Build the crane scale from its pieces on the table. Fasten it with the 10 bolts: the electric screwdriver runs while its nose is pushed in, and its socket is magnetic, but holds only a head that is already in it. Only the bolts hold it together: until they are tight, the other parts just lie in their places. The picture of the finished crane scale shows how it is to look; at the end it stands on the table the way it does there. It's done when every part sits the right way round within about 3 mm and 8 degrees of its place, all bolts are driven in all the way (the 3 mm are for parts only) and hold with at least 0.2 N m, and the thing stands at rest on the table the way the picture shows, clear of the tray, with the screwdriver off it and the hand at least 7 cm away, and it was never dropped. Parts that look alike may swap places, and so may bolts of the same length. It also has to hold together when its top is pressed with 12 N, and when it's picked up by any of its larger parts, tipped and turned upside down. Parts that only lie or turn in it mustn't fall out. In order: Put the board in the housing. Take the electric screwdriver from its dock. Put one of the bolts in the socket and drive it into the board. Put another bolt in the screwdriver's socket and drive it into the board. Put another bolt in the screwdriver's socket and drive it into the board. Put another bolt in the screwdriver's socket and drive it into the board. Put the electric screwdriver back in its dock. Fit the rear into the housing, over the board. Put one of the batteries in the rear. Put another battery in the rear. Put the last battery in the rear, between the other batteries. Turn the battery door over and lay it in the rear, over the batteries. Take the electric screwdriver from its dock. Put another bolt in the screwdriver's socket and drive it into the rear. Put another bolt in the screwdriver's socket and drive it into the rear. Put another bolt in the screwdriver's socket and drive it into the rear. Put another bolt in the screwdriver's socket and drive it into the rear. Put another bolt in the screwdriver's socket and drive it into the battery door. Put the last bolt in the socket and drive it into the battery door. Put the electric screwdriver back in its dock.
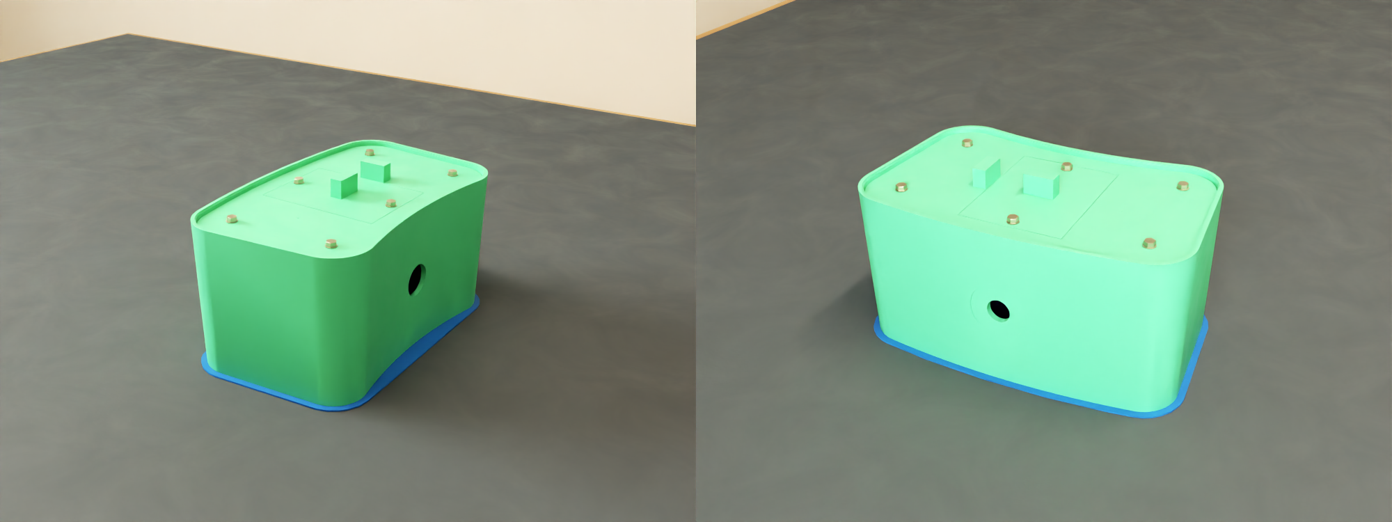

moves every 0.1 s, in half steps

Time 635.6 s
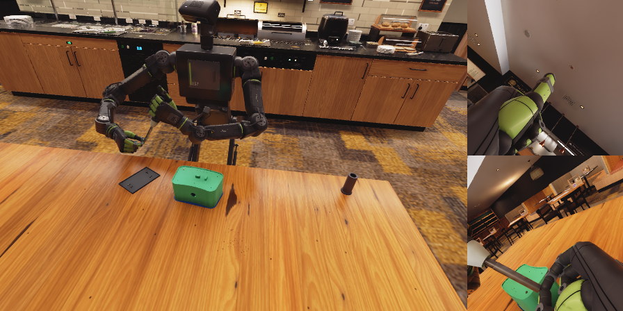C536 R417635461596529503508486401000t517540606i519552608m506545563r490543556l478542551e353625557 L429590479437468570549554569000t565405580i522460575m505464573r489465573l471454578e534630500

R497506501i501497498m500500501r500500501
R496510500t500502499m500500502l501499501
R493514500t499502499m500500503r500499502l501499502
R495512501i500498499m500499503r500499502
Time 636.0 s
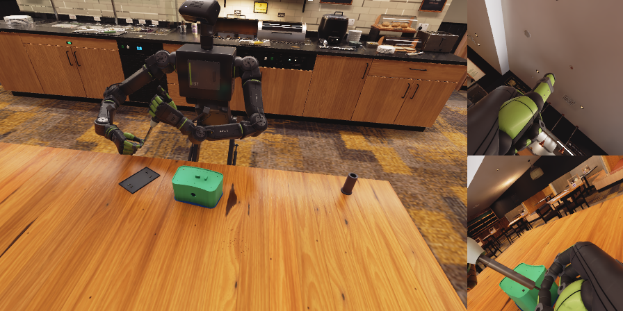C536 R415638460596529503508486401000t518540606i520551607m506545564r490542557l479541552e353626557 L429591479437467570549554569000t565405580i522460575m505464573r489465573l471454578e534630500

Rm500499503r500499503l500499502
Rl500499502
Rm500500502r500500502
Rm500500502l501500501
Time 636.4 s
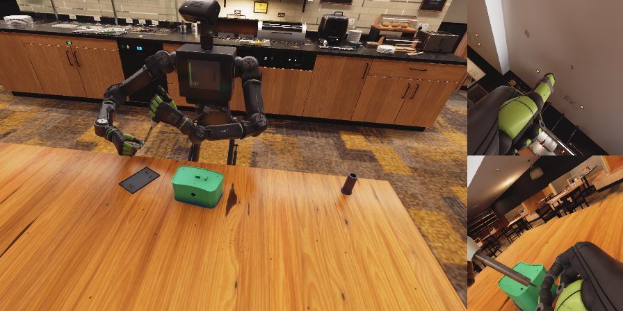C536 R415639460596529503508486401000t517540606i519551607m506544568r490541560l478540555e354626557 L430591479437467570549554569000t565405580i522460575m505464573r489465573l471454578e534630500

Rr500500501l501500501
Rr500500501
Rm500500501l500500501
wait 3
Rr500499501
hold
